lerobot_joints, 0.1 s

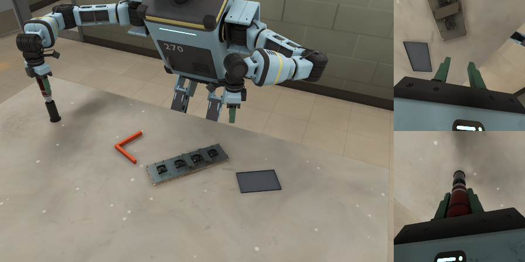R joints 115 66 -85 88 -91 93 -143, 523 -460 164, 0 0 -100, 26 97 0, 36. L joints 98 71 -64 126 -91 100 -16, 400 332 172, 0 0 -100, -94 -34 0, 40. Torso joints 391. Base. Camera 1360 613 921, -70 -31 -64, -40 92 0
{"right_j1.pos": 115.5, "right_j2.pos": 66.5, "right_j3.pos": -84.7, "right_j4.pos": 88.3, "right_j5.pos": -91.0, "right_j6.pos": 92.8, "right_j7.pos": -143.4, "right_grip.pos": 33, "left_j1.pos": 97.9, "left_j2.pos": 70.9, "left_j3.pos": -63.5, "left_j4.pos": 126.3, "left_j5.pos": -90.9, "left_j6.pos": 99.6, "left_j7.pos": -16.1, "left_grip.pos": 36, "t1.pos": 391.4, "forward.pos": 0.0, "left.pos": 0.0, "turn_left.pos": 0.0}

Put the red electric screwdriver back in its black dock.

{"right_j1.pos": 114.9, "right_j2.pos": 66.5, "right_j3.pos": -84.8, "right_j4.pos": 88.5, "right_j5.pos": -91.2, "right_j6.pos": 92.2, "right_j7.pos": -143.2, "right_grip.pos": 24, "left_j1.pos": 97.9, "left_j2.pos": 71.0, "left_j3.pos": -63.5, "left_j4.pos": 126.3, "left_j5.pos": -90.9, "left_j6.pos": 99.6, "left_j7.pos": -16.2, "left_grip.pos": 36, "t1.pos": 391.5, "forward.pos": 0.0, "left.pos": 0.2, "turn_left.pos": 0.0}
